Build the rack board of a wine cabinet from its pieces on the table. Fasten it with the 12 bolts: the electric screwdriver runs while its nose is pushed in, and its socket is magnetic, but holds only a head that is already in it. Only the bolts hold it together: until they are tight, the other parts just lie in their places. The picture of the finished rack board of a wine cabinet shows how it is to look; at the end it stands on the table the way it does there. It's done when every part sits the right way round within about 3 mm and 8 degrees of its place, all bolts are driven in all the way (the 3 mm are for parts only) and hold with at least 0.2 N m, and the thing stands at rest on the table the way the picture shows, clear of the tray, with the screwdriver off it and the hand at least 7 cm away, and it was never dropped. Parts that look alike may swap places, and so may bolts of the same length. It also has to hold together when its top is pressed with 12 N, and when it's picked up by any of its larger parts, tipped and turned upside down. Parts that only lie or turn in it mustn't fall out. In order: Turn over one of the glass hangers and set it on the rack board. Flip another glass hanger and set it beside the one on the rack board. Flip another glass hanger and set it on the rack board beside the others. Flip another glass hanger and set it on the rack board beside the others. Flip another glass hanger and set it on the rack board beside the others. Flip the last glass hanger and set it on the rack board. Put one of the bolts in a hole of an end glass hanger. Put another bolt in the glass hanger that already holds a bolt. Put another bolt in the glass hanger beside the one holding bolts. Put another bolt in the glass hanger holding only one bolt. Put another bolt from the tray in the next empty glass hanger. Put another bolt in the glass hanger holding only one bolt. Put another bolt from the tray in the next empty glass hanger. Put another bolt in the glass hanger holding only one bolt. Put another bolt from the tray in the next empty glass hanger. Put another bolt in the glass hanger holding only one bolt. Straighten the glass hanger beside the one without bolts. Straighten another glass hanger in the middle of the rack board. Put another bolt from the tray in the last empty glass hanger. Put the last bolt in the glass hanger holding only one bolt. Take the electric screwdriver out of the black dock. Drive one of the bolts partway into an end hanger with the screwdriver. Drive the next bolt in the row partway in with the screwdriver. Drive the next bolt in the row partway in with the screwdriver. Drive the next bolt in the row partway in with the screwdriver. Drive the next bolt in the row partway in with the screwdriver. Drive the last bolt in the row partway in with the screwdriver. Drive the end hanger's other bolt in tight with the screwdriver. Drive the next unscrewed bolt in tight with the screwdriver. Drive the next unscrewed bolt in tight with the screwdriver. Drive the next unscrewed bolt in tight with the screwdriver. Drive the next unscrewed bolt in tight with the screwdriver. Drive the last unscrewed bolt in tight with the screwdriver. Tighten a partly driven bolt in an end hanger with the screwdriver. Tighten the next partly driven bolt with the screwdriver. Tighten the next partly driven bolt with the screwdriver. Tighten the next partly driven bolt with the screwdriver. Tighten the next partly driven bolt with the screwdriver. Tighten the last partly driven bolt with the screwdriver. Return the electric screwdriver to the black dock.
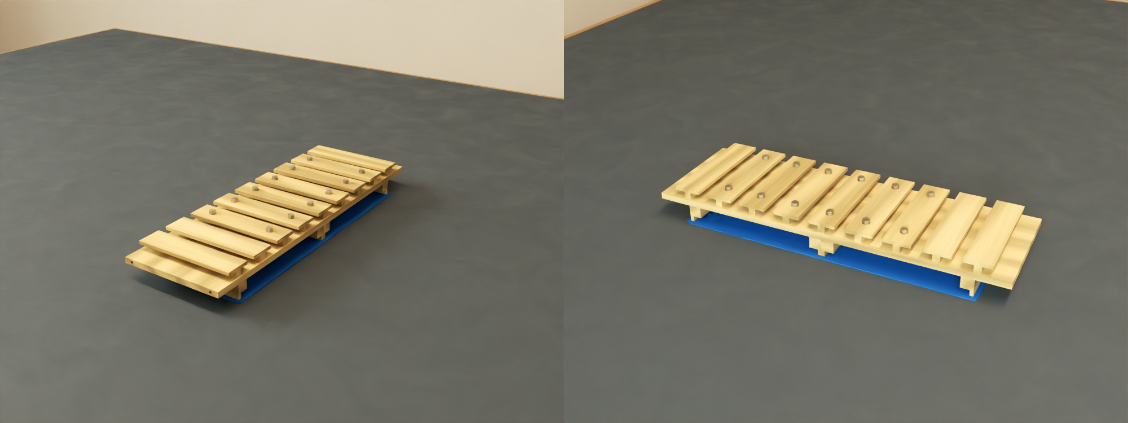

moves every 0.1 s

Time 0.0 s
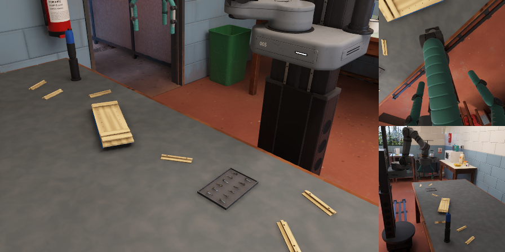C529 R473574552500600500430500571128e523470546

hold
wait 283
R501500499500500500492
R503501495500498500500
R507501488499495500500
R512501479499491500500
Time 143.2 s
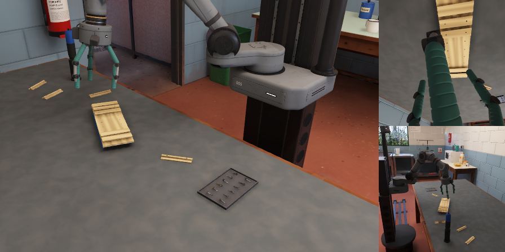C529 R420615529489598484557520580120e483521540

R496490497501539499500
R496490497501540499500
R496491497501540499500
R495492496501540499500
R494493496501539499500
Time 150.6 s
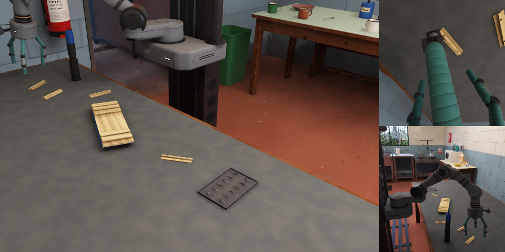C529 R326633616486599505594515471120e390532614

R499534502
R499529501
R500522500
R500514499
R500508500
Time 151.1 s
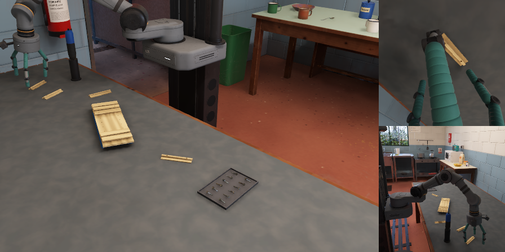C529 R326645617486599505594515471120e385538614

R500504500
hold
hold
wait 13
R500501500
R501503501
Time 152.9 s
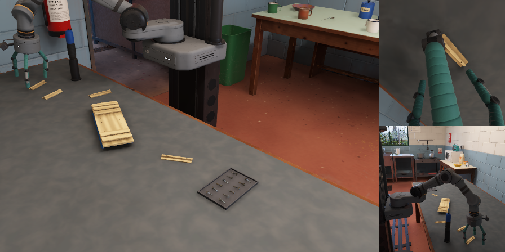C529 R326646617485599505594515471120e385539614

R502506501499499500500
R502507500
R501506501
hold
R500501500
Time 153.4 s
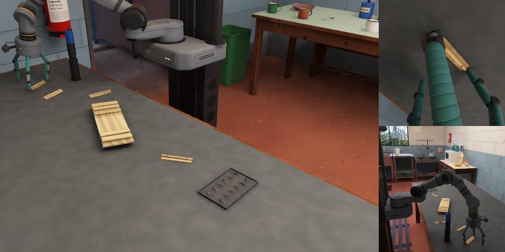C529 R327649617485599504595515472120e384540615

R500500499500500500487
hold
R500500500
hold
hold
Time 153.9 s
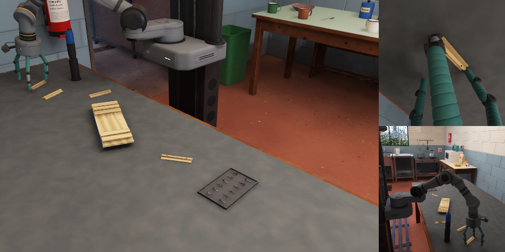C529 R327649617485599504595515472110e384540614

hold
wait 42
R500499500
R500496500
R500491499
R500485498
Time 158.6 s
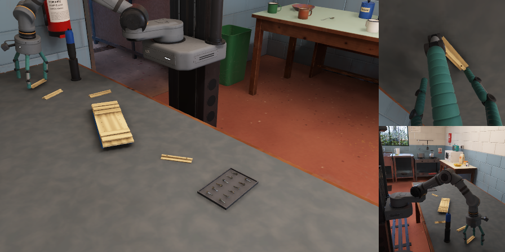C529 R327646617485599504595515472110e385539614

R500479499
R499472501
R500470502
R500475500
R500484499500500499500
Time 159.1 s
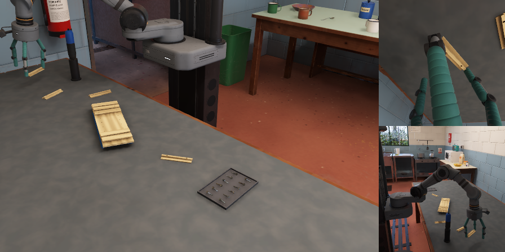C529 R327633617485599504595515472110e389532615

R499493499
hold
R500500500
hold
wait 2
B500503500
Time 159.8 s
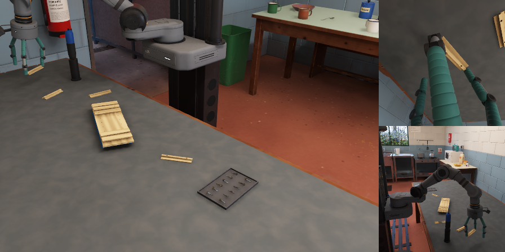C529 R326632616486599504595515472110e389532615

B500510500
B499518500
B499526500
B500533500
B500540500
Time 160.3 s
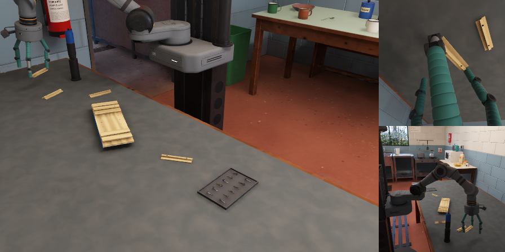C529 R335632608486599504595514472110e397532608

B499547500
B499552499
B499557499
B499562500
B499566500
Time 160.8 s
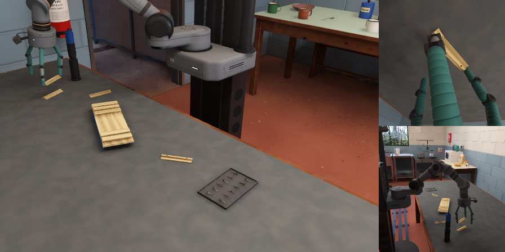C529 R357632586486599504595515471110e417532587

B499568500
B499570500
B499572500
B499573499
B499572499
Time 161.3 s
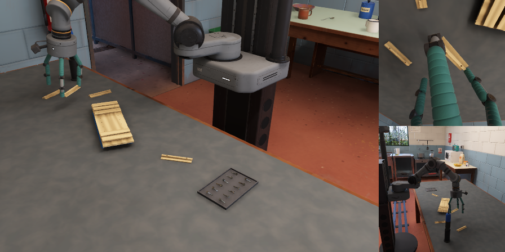C529 R384631559486599504595515471110e444532560

B499570500
B499568500
B499565500
B499562499
B499557499
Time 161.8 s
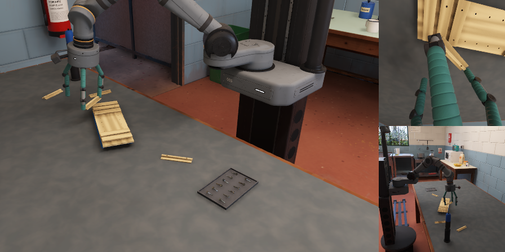C529 R409632535486599504595515471110e470532535

B499552500
B499546500
B499540500
B499533500
B500526500
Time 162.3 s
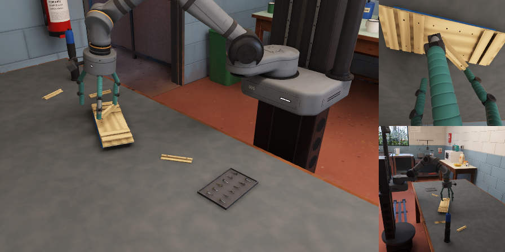C529 R425631519486599504595515471110e487532518

B500518500
B499510500
hold
hold
hold
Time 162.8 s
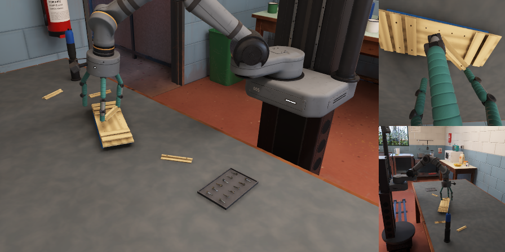C529 R427632517486599504595515471110e490532515

hold
hold
hold
hold
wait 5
R501500500500498500500
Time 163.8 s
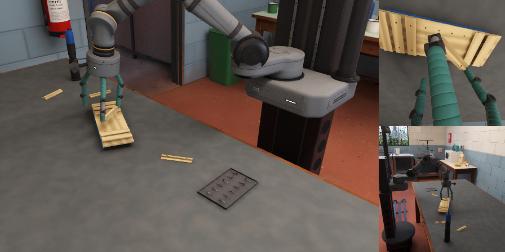C529 R427632517486599504595515471110e490532515

R504500499500494500500
R508501499500487500500
R515501499500478501500
R521501498500471501500
R527501495500465500500
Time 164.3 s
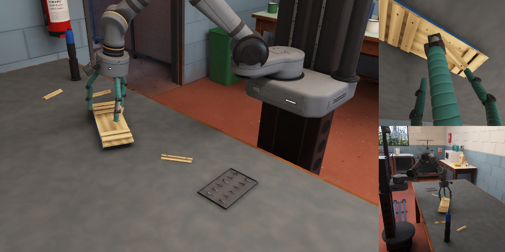C529 R435632516484599499598516508110e495527516

R531502493500461499500
R534503493500459499500
R537503494500459500500
R537502495500460499500
R536502495500460499500
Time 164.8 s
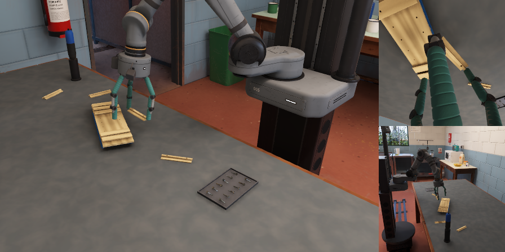C529 R453633512489599489566516574110e503519519

R535503495500460499500
R533505495500463499500
R529509495500468498500
R522515496499475498500
R515522497499484499500
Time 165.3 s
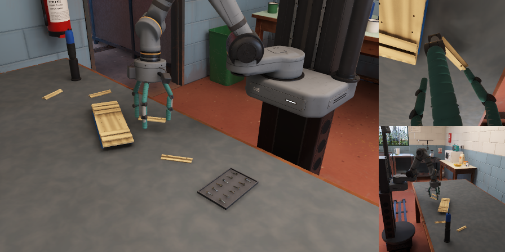C529 R468639509498599484514516598110e505517521

R509524499500492499500
R504523500
R501518501500499500500
R499511501
R499506500
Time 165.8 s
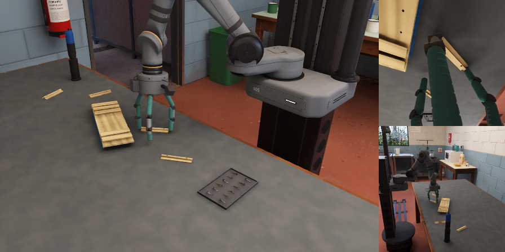C529 R470648510499599484509516598110e497522521

R500503500
R500502500
hold
hold
hold
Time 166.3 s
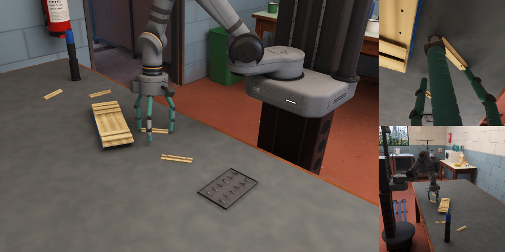C529 R470649509499599485509515598110e497523521

hold
hold
R500501500500500500510
hold
hold
hold
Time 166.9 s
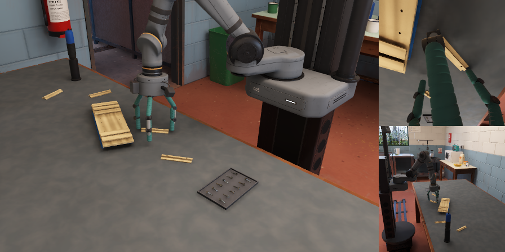C529 R470649509499599485509515598120e496523521

R500499500
hold
hold
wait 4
R500500500499500500500
R500498501496500500500
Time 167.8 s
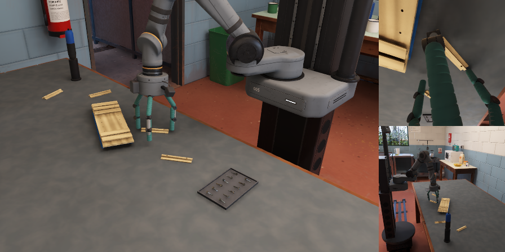C529 R470649509499599484509516598120e497523521

R501496503493500501500
R501494504489500501500
R501493504484500501500
R500492505480500502500
R500491506478500502500
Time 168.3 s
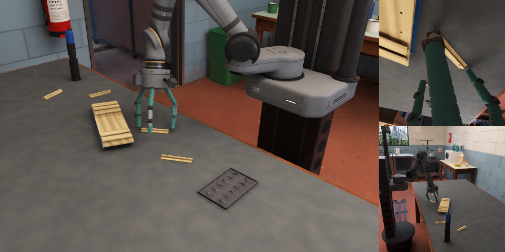C529 R470646511497592462509538592120e496523534

R500490506477500502500
R500491507476500502500
R501491507476501502500
R501491508477501502500
R502491508478500502500
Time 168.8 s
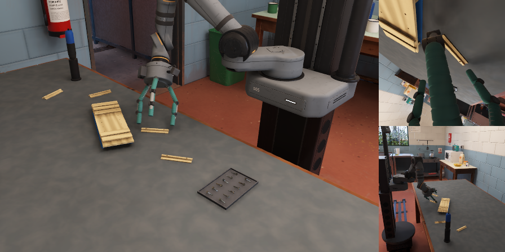C529 R470641515493569428507573569120e490533560

R502493507479500502500
R501497506481500502500
R500501504485500501500
R500503501490500501500
R501505498495500500500
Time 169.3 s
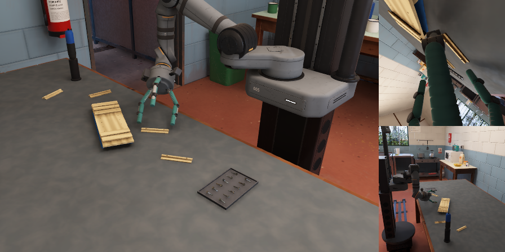C529 R471639518492544410504590544120e486549577

R501505497498501500500
R500504498
R500502499500500500500
hold
hold
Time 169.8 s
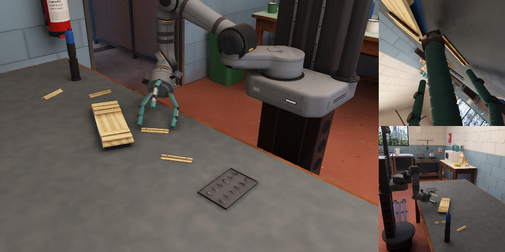C529 R471641517491542410504591542120e485552578

hold
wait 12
R500501499
R500502497
R499502496
R498502496500501500500
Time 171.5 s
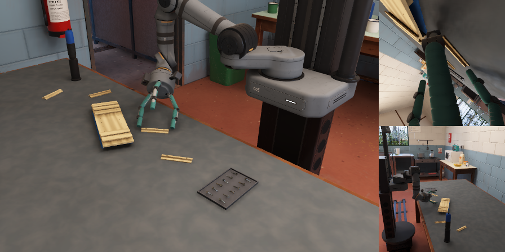C529 R471642516491542410504591542120e485552577

R499503497
R500503497
hold
hold
R500500500501500500489
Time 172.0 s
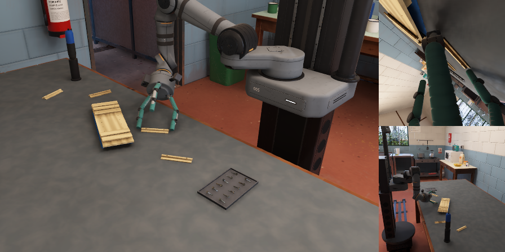C529 R470643515491542410504591542120e484553577

hold
hold
hold
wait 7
R500499500
R500497500501500500500
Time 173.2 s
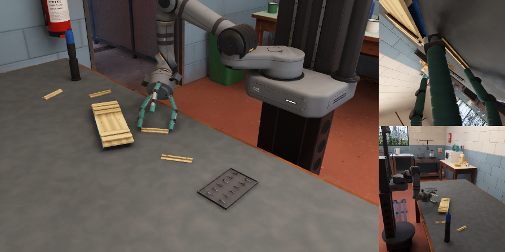C529 R470642515491543410504590543110e484553576

R499496499504500499500
R499495497508500499500
R499496495511500499500
R500499495515500499500
R500501494517500498500
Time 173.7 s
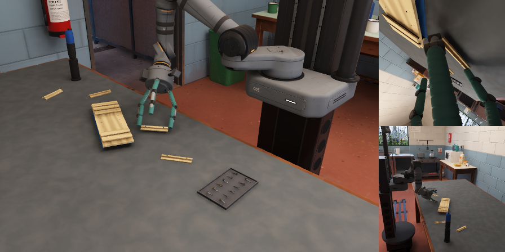C529 R470641513491560420506580560110e487541567

R499502493518500498500
R499503494518500498500
R499504494518500498500
R499504494518500498500
R500504494518499498500
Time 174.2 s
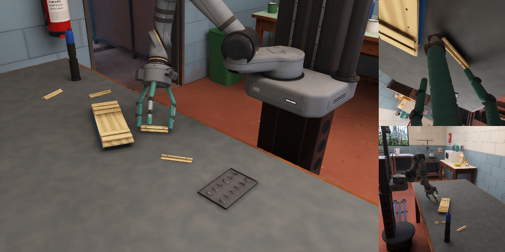C529 R470643509494583444509556582110e493527546

R500504495518499498500
R500505495518500498500
R499505495518500498500
R500505496518500498500
R500506496518500498500
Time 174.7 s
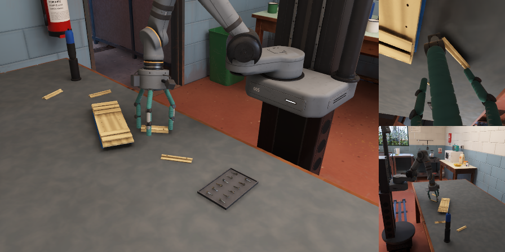C529 R470645507498597474510526596110e498522526

R499506496518500499500
R498505497516500499500
R499503498513500499500
R500503500508500499500
R501503501504500500500
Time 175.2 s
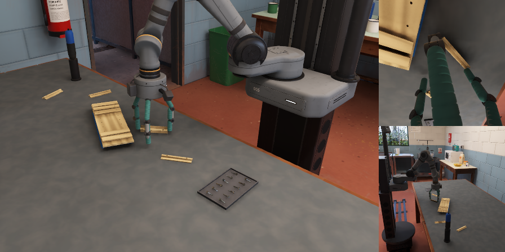C529 R469648506500600496510504599110e499522513

R501503500
R500503499
R500503497
R500503497
R500503496
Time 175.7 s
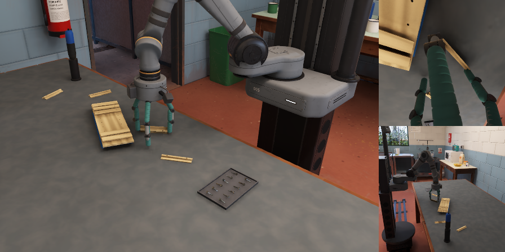C529 R469648505499600497510503599111e498523511

R501503496
R501503496
R501503498
R500504499
R500505499
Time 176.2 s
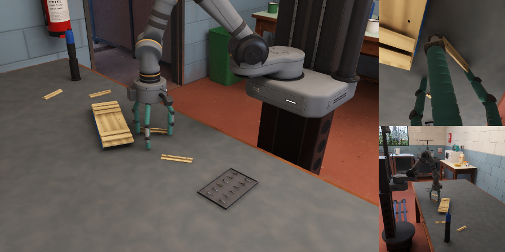C529 R469650503499600497510503599111e498524510

R500504499
hold
R500501500500500500508
hold
hold
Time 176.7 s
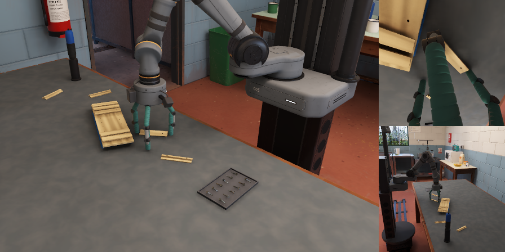C529 R469651503500600497510503599119e497525510

hold
R500498500497501500500
R500496499494501500500
R500495500492500501500
R500497500492500501500
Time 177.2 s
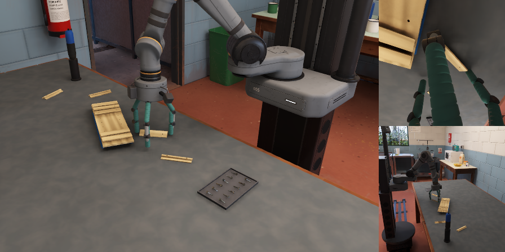C529 R469649503499599489511511599119e497524514

R500499500494500501500
hold
hold
hold
hold
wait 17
